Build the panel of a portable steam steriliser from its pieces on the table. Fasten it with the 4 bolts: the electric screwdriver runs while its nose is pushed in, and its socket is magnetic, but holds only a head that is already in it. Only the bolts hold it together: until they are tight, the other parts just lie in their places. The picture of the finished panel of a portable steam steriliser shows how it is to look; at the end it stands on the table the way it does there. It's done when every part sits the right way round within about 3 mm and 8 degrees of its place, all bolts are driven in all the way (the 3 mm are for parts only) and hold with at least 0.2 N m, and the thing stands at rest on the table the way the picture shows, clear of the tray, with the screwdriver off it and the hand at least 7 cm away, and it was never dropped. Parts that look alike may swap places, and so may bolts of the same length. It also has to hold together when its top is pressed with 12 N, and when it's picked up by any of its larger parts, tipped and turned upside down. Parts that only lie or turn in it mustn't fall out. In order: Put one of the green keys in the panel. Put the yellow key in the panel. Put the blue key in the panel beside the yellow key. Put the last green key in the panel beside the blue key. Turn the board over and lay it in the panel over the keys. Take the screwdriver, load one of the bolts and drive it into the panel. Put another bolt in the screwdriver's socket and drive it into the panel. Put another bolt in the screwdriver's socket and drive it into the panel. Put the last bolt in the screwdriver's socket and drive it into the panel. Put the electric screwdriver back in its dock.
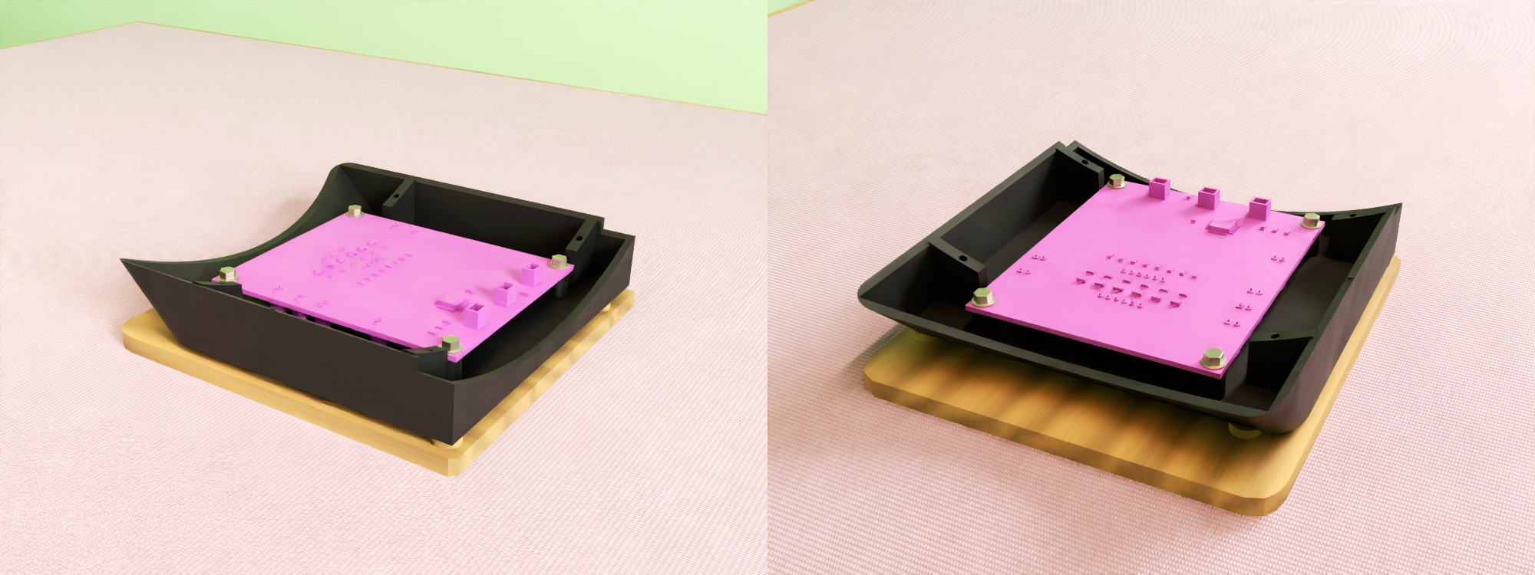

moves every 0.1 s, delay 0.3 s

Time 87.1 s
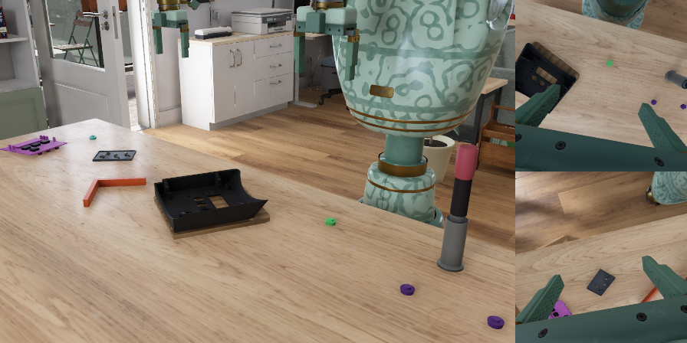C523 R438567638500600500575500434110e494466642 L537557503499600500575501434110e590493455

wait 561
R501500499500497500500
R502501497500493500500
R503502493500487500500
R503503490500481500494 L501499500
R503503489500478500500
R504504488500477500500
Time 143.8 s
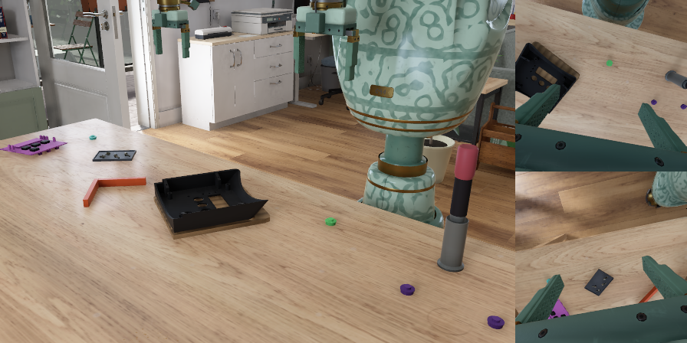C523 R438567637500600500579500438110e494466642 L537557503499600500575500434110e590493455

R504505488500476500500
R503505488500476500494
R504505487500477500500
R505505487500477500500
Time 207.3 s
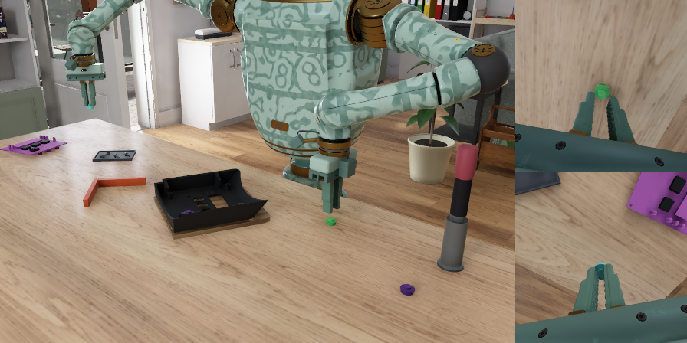C523 R369608650501600500400501493010e421513679 L544628498500600499566501575019e612551493

R543513467500493499500e504519513
R547510454500490499500e500531509
R543502444500487500500e495542504
R535494443500486500500 Le501500500
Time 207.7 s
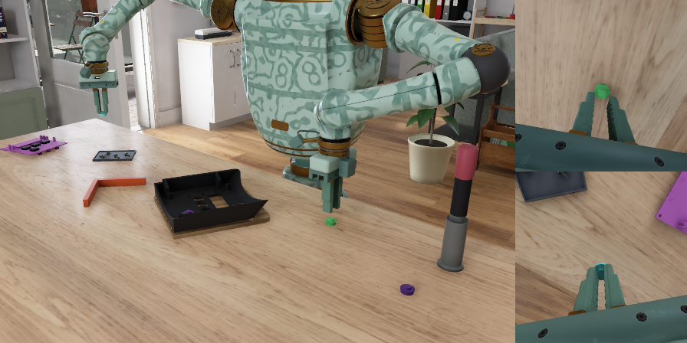C523 R382614643501600500401501488010e423516684 L544628498500600499566501575019e612551493

R528486447499488500500
R524484451500489499500e487542480
R519479456500490500500
R518477458500491500500
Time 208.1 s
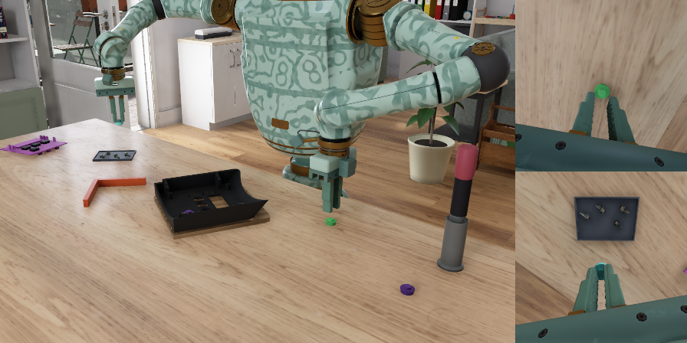C523 R400613620501600500405501469010e421533685 L544629499500600499566500575019e612550493

R515477465500493500500
R512480473500495500500
R510483479500496500500e491503478
R507487485500497499500
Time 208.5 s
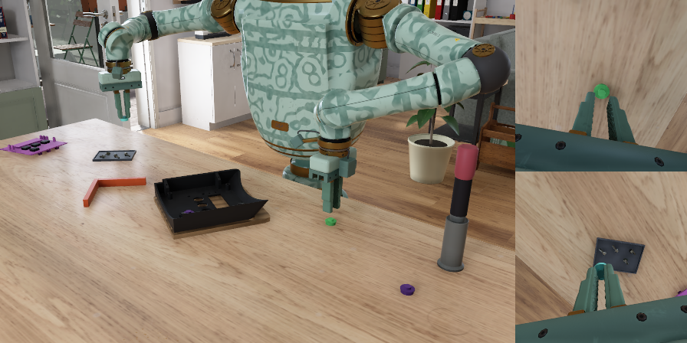C523 R408604601501600500410500457010e416548675 L544628498500600499566501575019e612551493

R505491491
R502496497
hold
hold
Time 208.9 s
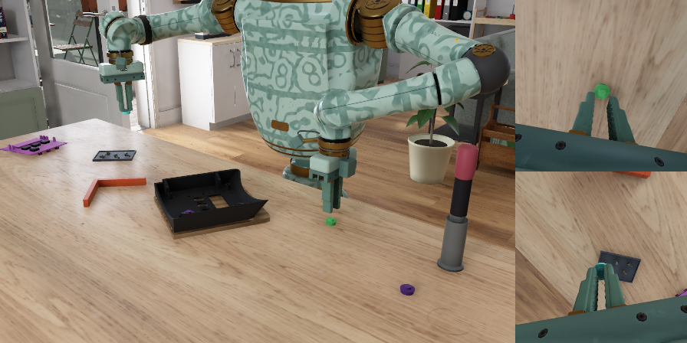C523 R412597592501600500412501452010e412551665 L544628498500600499566501575019e612551493

R501500500500500501500
hold
hold
hold
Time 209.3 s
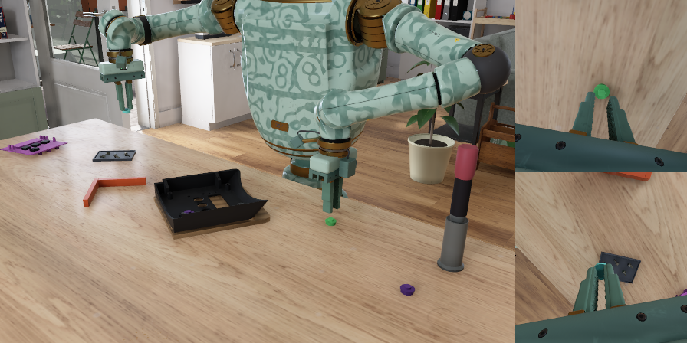C523 R412596592501600500412501452010e412551664 L544628498500600499566501575019e612551493

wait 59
R503501496500499500500
R507503490500498500500
R515506480500497500500
R524510470500496500500
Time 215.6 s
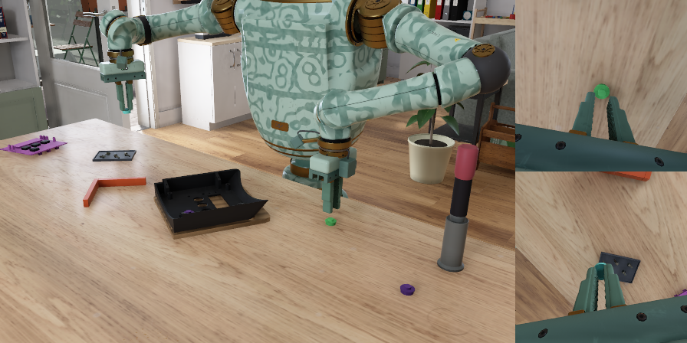C523 R413597592500600500412500452010e412551664 L544628498500600499566501575019e612551493

R528511463500495500500
R529511459499494500500
R530511459499494500500e499508454
R530510460499495500500e500501454
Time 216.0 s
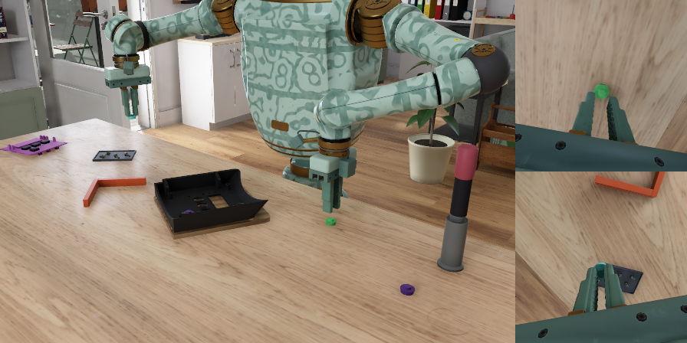C523 R419600584501600500415501448010e410556654 L544628498500600499566501575019e612551493

R530510460499495500500e502498454
R530509462499494500500
R529509463499494500500e508497457
R529510463499495500500
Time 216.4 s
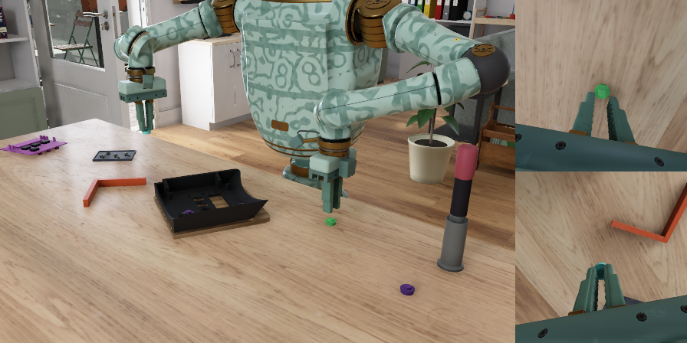C523 R432605566500600500419500441010e410559634 L544628498500600499566501575019e612551493

R530510462499495500500e514499456
R531511462499494500500
R531511461499494500500
R530511461499495499500
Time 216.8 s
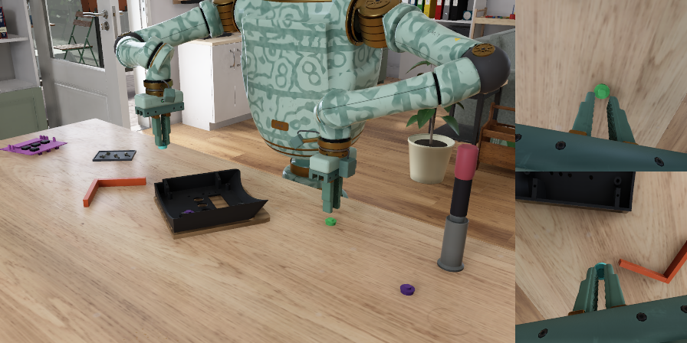C523 R446609549500600500425500434010e414559614 L544628498500600499566501575019e612551493

R528511464499495499500e525497464
R525512469499495500500
R518516477499497500500
R511522487499498500500
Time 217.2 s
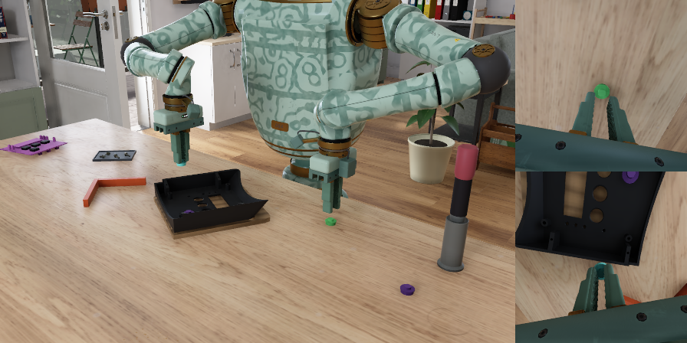C523 R460614533500600501431500428010e424560595 L544628498500600499566501575019e612551493

R505520494
R502514498
R501508500
hold
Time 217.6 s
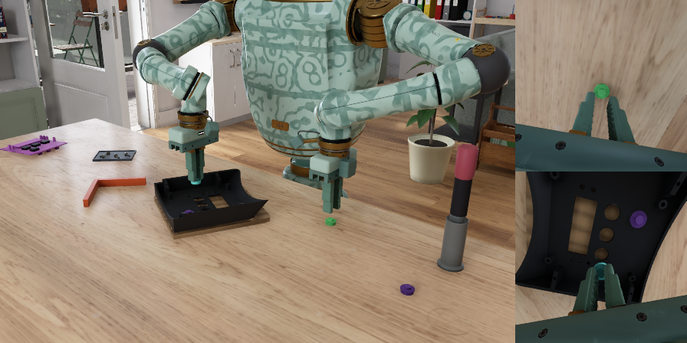C523 R468622522499600500435500424010e434561585 L544629498500600499566501575019e612551493

hold
hold
hold
hold
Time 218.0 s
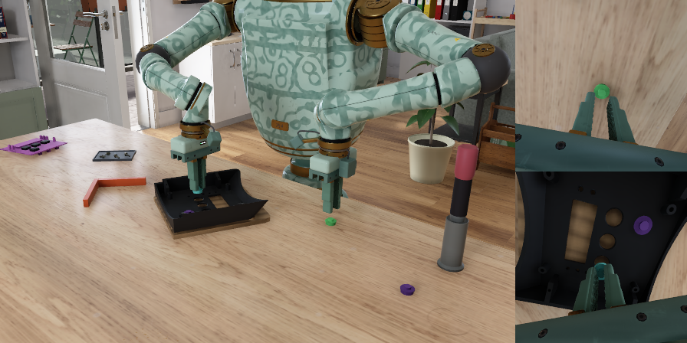C523 R469626522500600500435499424010e435563585 L544628498500600499566501575019e612551493

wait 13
R501502500
R501504499
R501507499
R501509499
R502508499
R501506499
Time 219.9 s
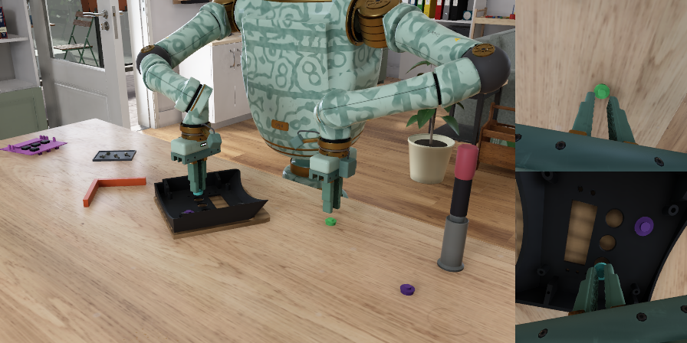C523 R469627521500600500435500424010e435564585 L544628498500600499566501575019e612551493

R500504500e500497498
R499505501
hold
R498506500
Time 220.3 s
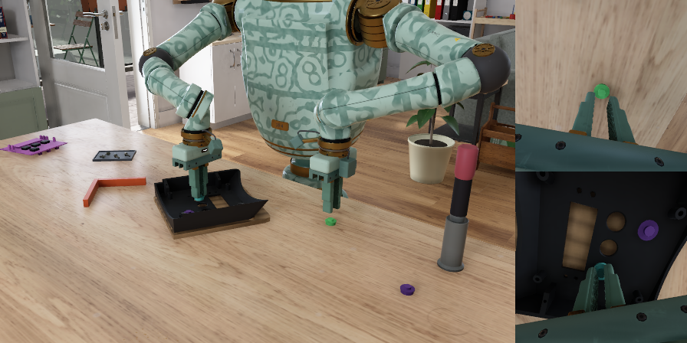C523 R469630521500600500435500424010e437565585 L544628498500600499566501575019e612551493

hold
hold
hold
hold
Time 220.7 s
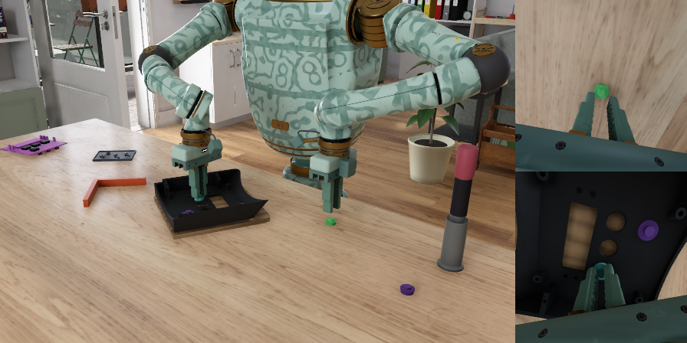C523 R469630521500600500435500424010e436564584 L544628498500600499566501575019e612551493

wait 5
R499503500
R499498500
R499488499
R500477499
R500475500501500499500
